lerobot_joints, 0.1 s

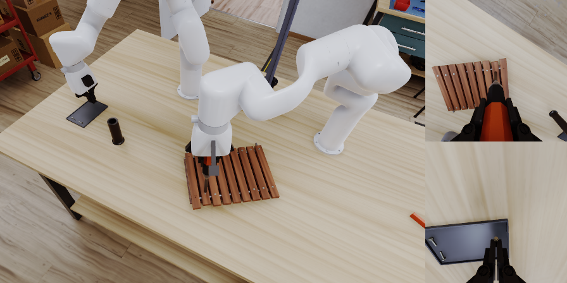R joints -47 17 -3 128 9 44 41, 352 -656 44, -2 17 -99, -99 14 4, 2. L joints 12 27 32 82 -13 75 -106, 535 -24 249, -1 -1 -100, 49 -87 0, 30. Camera 958 134 887, -59 -21 -78, -42 90 8
{"right_j1.pos": -47.0, "right_j2.pos": 16.9, "right_j3.pos": -3.2, "right_j4.pos": 127.6, "right_j5.pos": 9.0, "right_j6.pos": 44.0, "right_j7.pos": 40.9, "right_grip.pos": 2, "left_j1.pos": 12.1, "left_j2.pos": 26.7, "left_j3.pos": 32.0, "left_j4.pos": 82.0, "left_j5.pos": -13.3, "left_j6.pos": 75.1, "left_j7.pos": -106.0, "left_grip.pos": 34}

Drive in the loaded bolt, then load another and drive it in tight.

{"right_j1.pos": -48.4, "right_j2.pos": 13.4, "right_j3.pos": -1.8, "right_j4.pos": 128.7, "right_j5.pos": 11.2, "right_j6.pos": 47.6, "right_j7.pos": 32.7, "right_grip.pos": 0, "left_j1.pos": 14.7, "left_j2.pos": 25.5, "left_j3.pos": 33.3, "left_j4.pos": 82.0, "left_j5.pos": -13.2, "left_j6.pos": 76.4, "left_j7.pos": -103.3, "left_grip.pos": 0}
